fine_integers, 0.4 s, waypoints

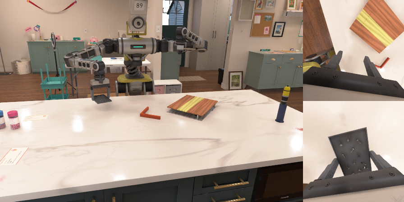R 386 -299 84, 0 0 -100, 32 -95 0, 96. L 320 260 293, 0 0 -100, 93 -36 0, 66. Base. Camera 1789 -300 559, -91 22 -34, 23 97 2
38619,-29946,8400,-30995,-5066,62,9577,32024,25993,29297,25915,17689,-15,6583,0,0,0

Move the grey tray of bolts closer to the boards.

36815,-21825,8398,-31351,2179,40,8582,31989,26035,29288,25908,17684,-15,6583,4,2,3
